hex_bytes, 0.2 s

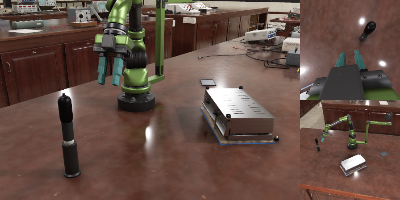R -113 224 742, -12 88 -46, -97 0 25, 30. Camera 479, 0 35 94, 100 0 0

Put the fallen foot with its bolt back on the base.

6D36087F18BC7A9699ADC
